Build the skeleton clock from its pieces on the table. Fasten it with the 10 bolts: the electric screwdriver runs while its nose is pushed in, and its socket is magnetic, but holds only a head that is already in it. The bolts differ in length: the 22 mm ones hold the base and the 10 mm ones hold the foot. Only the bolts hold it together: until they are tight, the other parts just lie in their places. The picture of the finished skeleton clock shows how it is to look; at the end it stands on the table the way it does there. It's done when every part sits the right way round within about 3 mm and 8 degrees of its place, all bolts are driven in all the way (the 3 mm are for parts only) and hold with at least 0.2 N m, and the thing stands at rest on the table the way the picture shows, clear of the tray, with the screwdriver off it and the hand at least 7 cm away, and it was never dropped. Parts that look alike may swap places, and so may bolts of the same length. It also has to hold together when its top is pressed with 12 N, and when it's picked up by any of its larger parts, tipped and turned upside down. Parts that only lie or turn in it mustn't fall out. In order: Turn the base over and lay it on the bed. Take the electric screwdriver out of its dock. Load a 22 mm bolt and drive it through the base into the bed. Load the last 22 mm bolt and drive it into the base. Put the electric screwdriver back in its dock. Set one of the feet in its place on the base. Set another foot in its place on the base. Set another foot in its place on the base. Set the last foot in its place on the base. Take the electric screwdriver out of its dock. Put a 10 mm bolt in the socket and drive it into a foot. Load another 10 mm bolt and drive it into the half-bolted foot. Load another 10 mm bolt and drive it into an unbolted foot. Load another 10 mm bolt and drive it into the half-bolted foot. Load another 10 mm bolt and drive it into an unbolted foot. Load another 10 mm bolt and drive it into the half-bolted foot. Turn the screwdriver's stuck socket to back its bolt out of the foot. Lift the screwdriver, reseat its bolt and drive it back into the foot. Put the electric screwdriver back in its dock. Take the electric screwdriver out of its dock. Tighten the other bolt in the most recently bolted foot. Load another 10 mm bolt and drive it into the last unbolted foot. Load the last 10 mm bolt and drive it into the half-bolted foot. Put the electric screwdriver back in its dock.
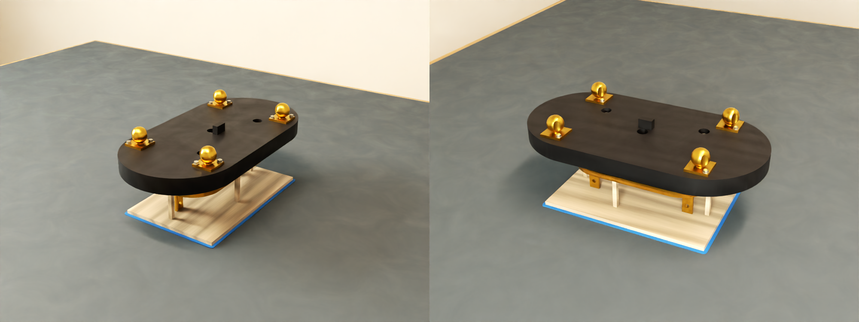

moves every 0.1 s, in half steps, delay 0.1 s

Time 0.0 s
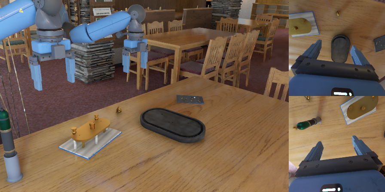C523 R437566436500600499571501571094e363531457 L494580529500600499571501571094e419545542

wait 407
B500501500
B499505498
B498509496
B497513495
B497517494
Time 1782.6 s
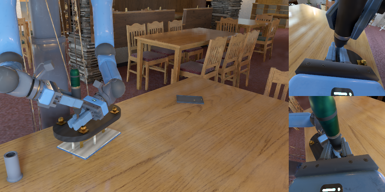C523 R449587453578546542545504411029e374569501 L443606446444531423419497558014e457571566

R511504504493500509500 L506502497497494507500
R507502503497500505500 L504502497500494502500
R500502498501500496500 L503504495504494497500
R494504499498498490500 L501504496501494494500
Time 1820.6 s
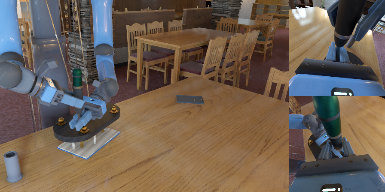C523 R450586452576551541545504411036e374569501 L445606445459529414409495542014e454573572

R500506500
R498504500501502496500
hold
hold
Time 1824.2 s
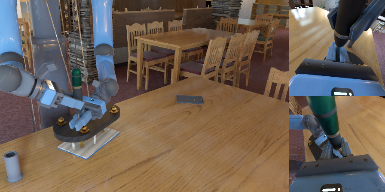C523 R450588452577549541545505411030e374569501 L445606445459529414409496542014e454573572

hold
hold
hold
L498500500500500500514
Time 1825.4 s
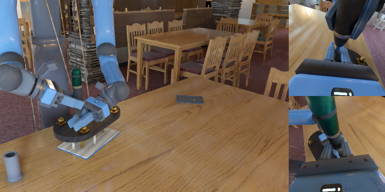C523 R450588452576550541545505411029e374569501 L443606447434529431427496568019e458570563

R496494501498500498500 L491498507500540500500
L493498509500540498500
R498496502 L493498509500538498500
L494498511502534500500
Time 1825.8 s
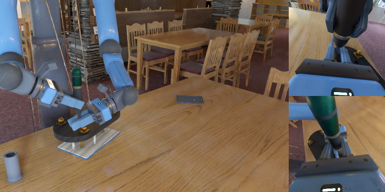C523 R450587452576551541545505411029e374569501 L441606448417528453450497586019e465563549

L497496507502520500500
hold
L498500502
R498496502 L498498502500500500481
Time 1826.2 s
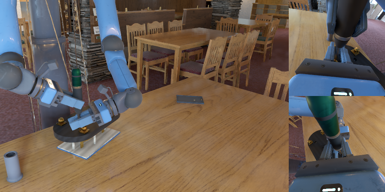C523 R450587452575551541545505411029e374569501 L441606449411529463461496592019e468557540

hold
hold
R498498502
R498496502
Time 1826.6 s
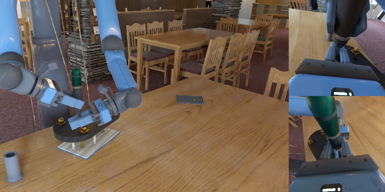C523 R450587452575552541545505411029e374569501 L441606449411529464461496592014e468557540

R498498502
hold
hold
hold
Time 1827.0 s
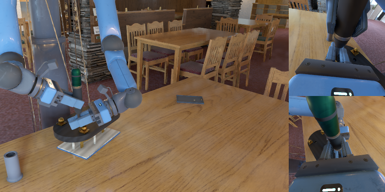C523 R450587452575552541545505411030e374569501 L441606449411528463461496592014e468557540

hold
hold
hold
hold
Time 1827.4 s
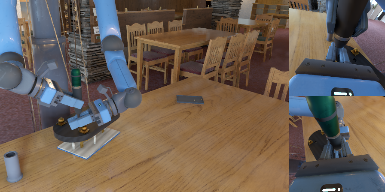C523 R450587452576551541545504411029e374569501 L440606449411528463461496592014e468557540

hold
hold
hold
L502500500498498498500
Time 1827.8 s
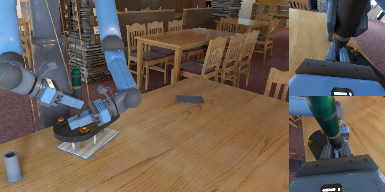C523 R450587452575551541545505411030e374569501 L440606449411528464461495592014e468557539

R498498502499500494500 L502500500497496496500
L502500500497494496500
R501498506493500497500 L504498501496494499500
R503498508492498501500 L504498501496494501500
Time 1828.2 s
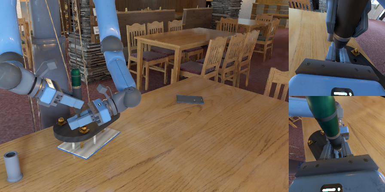C523 R450587452576551540545504411030e374570501 L440606449412529461459496591014e467558541

R501498504498498498500 L504500499500494500500
R496498499503500493500 L502500498502496498500
R491498497504500487500 L502502498501496496500
R492498501 L502500500499494496500
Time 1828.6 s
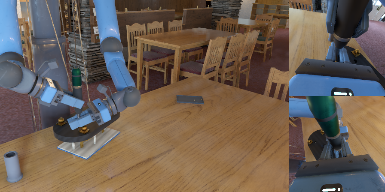C523 R450587452576551540545504411030e374569501 L440606449414529458455496589014e467560543

R499498506494498499500 L504498501496494501500
R503500508492500503500 L507498503494494503500
R500500502498500498500 L504500501498494500500
R495498497503500493500 L504500499502494498500
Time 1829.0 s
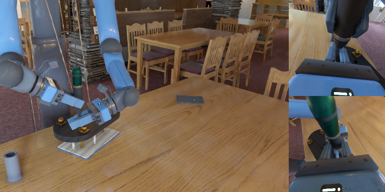C523 R450587453575553539545503411030e374570502 L441606449416528454451497587014e466562546

R491498495503500491500 L502500500501496496500
R492500499500500490500 L502500502499496496500
R499500504494500499500 L504498501496494503500
R505500507490500503500 L507498503495494505500
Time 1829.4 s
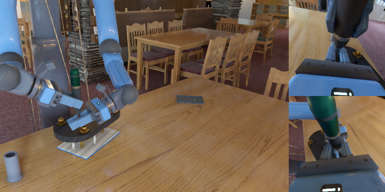C523 R450587452576550541545504411029e374570501 L441606448418530452448497586014e465563548

R500498502498500500500 L506500501498494502500
R495498495503500493500 L504502499504494497500
R491498495504498489500 L502502500503494493500
R492498499500498490500 L502500502499494496500
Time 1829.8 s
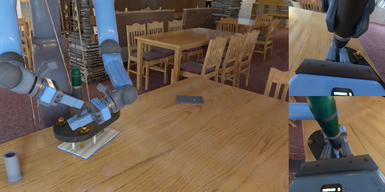C523 R450587452576551541545504411029e374569501 L441606448420529448445496583014e464564550

R501500506493500497500 L505500503494494501500
R505500507490500503500 L505498503495494505500
R502500502498500498500 L505500503498494502500
R497500496503500493500 L502502502503494495500
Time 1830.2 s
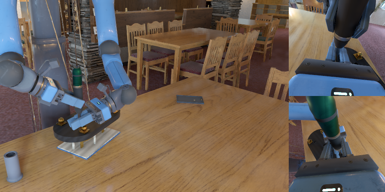C523 R450587453574554540545503411030e374570501 L441606448421527444442496581014e463565552

R491498497504500489500 L500502500503496493500
R494498501500500490500 L500502502499496496500
R501498506493500497500 L502500502496494503500
R505500507492500503500 L505498503495494505500
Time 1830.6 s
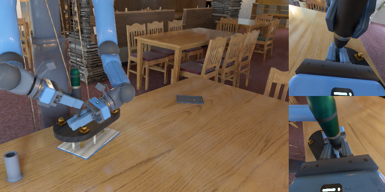C523 R450587452576551541546504411030e374569501 L441606447424530442438497579014e462566554

R502500502498500498500 L504500501498494500500
R495500497503500491500 L502502500503494495500
R491500497502500490500 L502500500503494495500
R494500501498500490500 L502500502499496496500
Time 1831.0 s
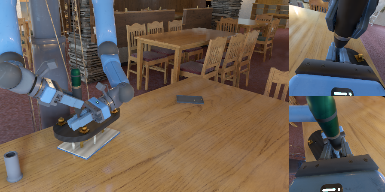C523 R450587452576551541545504411029e374569501 L442606447427530439435496576014e461567556

R501500506493500497500 L504498501496494501500
R505500507492500503500 L504498501497494505500
R502500500498500500500 L502500502500496502500
R497500494503498493500 L502500500504494497500
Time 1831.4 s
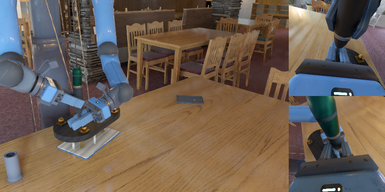C523 R450587453575553540545503411030e374570502 L442606447428527436433496574014e461568558

R491498495502500488500 L502500500501494494500
R492498501 L502500502497494496500
R501500506494500499500 L505498503496494503500
R507500507492500503500 L505498503495492505500
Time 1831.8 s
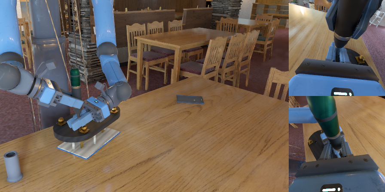C523 R450587452576551541545504411030e374569501 L442606447431529434430497571014e460569559

R502500502498500498500 L505500503500494500500
R497500496503500493500 L502502502504496497500
R493500495502500490500 L502502500503494495500
R494500501498500490500 L502502502499494496500
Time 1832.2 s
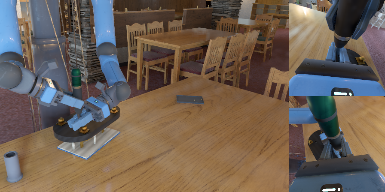C523 R450587452576551541545504411030e374569501 L442606446434529431427496568014e459569561

R501498506493500497500 L502500502496494501500
R505498507492500503500 L504498501497494505500
R502500502498500498500 L502500502500494502500
R497498496503498493500 L500502500504496497500
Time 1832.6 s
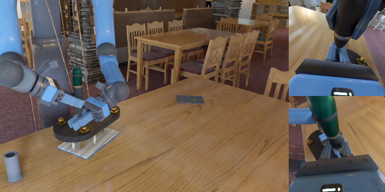C523 R450587453575554539545504411029e374570502 L443606446436527428424496565014e458570563

R493498497502500488500 L500502500501494494500
R494498501 L500500502499494496500
R503498506493500497500 L503498504496494501500
R507498509492500501500 L503498504495494505500
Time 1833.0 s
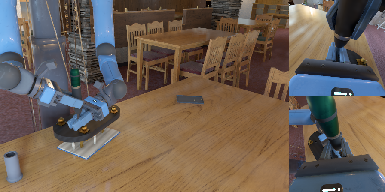C523 R450587452576551541545504411029e374569501 L443606446440529426422497562014e458570564

R505498503498500498500 L502498502500494502500
R498498498503500491500 L500500500504494497500
R493498495504498489500 L500500500503496495500
R492500499500498490500 L500498502499496496500
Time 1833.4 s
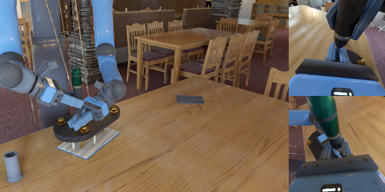C523 R450587452576552540545504411030e374569501 L443606446443529423419496559014e457571566

R499500504493500497500 L503498504496496503500
R505500505490502503500 L505498503495496505500
R502500502496500501500 L503500504500494502500
R495500497503500493500 L502500502504494497500
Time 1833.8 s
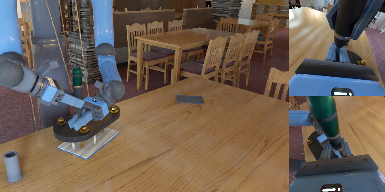C523 R450587453575553540545503411030e374570501 L444606446446527421417496556014e456571567

R491498497502500490500 L500502500503496495500
R492500501498500490500 L500500500499494496500
R501500506493500497500 L502498502496494503500
R505500507492500503500 L504498501497496507500
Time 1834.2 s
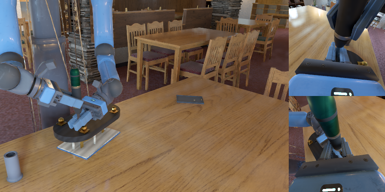C523 R450587453576550540545503411029e374570501 L444606446450529419415498552014e456572569

R504500501498500500500 L502500502500494502500
R498498498503498493500 L502502500504492497500
R493496497502498490500 L500502498501494496500
R494498501498500490500 L500500500499494496500
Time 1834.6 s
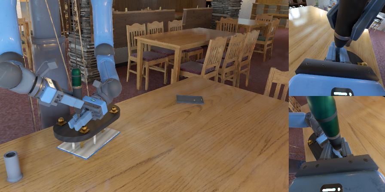C523 R450587452576551541545504411030e374569501 L444606445452530417413496549014e455572570

R501498506493500497500 L502498502496494503500
R505498507492500501500 L504498501495494505500
R502498502498500498500 L502500500500494502500
R497498496503500493500 L502500500504494499500
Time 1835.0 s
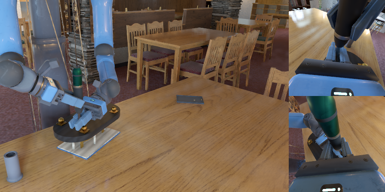C523 R450587453575553540545503411029e374570502 L445606445456527415411496545014e455572571

R493498497503500491500 L500500500504496497500
L500500500500496498500
R500500500499498496500 L500500500498496502500
R502500500498498498500
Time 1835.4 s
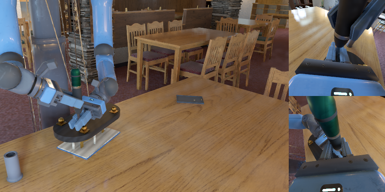C523 R450587452576551541545505411029e374569501 L445606445459530414409497542014e454573572

L500500500500500502500
hold
hold
hold
